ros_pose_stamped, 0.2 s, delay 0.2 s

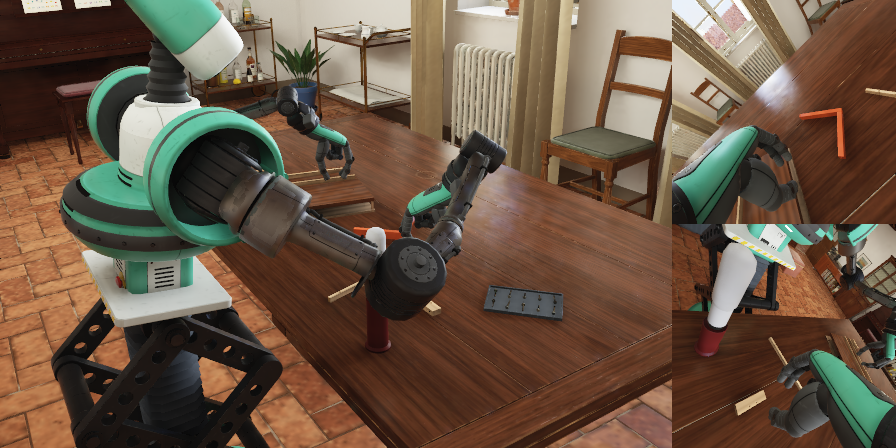R 466 -156 139, 9 1 -100, -59 80 -4, 35, tips 15 22 124, 23 72 125, 6 72 125, -10 40 66, -21 39 59. L 523 301 141, 0 0 -100, -99 17 0, 27, tips 15 -26 124, 24 -68 126, 6 -68 125, -10 -40 66, -21 -39 59. Base. Camera -231 -1052 706, 44 80 -41, 86 -50 -4
right_pose: {position: {x: 0.4655, y: -0.1558, z: 0.1391}, orientation: {x: -0.313, y: 0.949, z: -0.008, w: 0.046}}
right_gripper: {position: 0.0354}
right_thumb: {thumb_x: 0.0152, thumb_y: 0.0217, thumb_z: 0.1245}
right_index: {index_x: 0.0235, index_y: 0.0723, index_z: 0.1253}
right_middle: {middle_x: 0.0064, middle_y: 0.0720, middle_z: 0.1254}
right_ring: {ring_x: -0.0096, ring_y: 0.0403, ring_z: 0.0658}
right_little: {little_x: -0.0214, little_y: 0.0394, little_z: 0.0591}
left_pose: {position: {x: 0.5233, y: 0.3009, z: 0.1412}, orientation: {x: -0.644, y: 0.765, z: 0.001, w: 0.001}}
left_gripper: {position: 0.0274}
left_thumb: {thumb_x: 0.0148, thumb_y: -0.0255, thumb_z: 0.1242}
left_index: {index_x: 0.0236, index_y: -0.0680, index_z: 0.1256}
left_middle: {middle_x: 0.0062, middle_y: -0.0679, middle_z: 0.1249}
left_ring: {ring_x: -0.0100, ring_y: -0.0404, ring_z: 0.0658}
left_little: {little_x: -0.0213, little_y: -0.0392, little_z: 0.0592}
base: {forward: 0.0000, left: 0.0000, turn_left: 0.000}

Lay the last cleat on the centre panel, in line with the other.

right_pose: {position: {x: 0.4591, y: -0.1351, z: 0.1376}, orientation: {x: -0.452, y: 0.891, z: -0.008, w: 0.044}}
right_gripper: {position: 0.0351}
right_thumb: {thumb_x: 0.0144, thumb_y: 0.0216, thumb_z: 0.1245}
right_index: {index_x: 0.0235, index_y: 0.0715, index_z: 0.1253}
right_middle: {middle_x: 0.0064, middle_y: 0.0724, middle_z: 0.1254}
right_ring: {ring_x: -0.0096, ring_y: 0.0404, ring_z: 0.0659}
right_little: {little_x: -0.0213, little_y: 0.0393, little_z: 0.0588}
left_pose: {position: {x: 0.5232, y: 0.3009, z: 0.1415}, orientation: {x: -0.645, y: 0.765, z: 0.001, w: 0.001}}
left_gripper: {position: 0.0271}
left_thumb: {thumb_x: 0.0149, thumb_y: -0.0257, thumb_z: 0.1242}
left_index: {index_x: 0.0236, index_y: -0.0677, index_z: 0.1256}
left_middle: {middle_x: 0.0062, middle_y: -0.0680, middle_z: 0.1249}
left_ring: {ring_x: -0.0100, ring_y: -0.0404, ring_z: 0.0655}
left_little: {little_x: -0.0213, little_y: -0.0392, little_z: 0.0593}
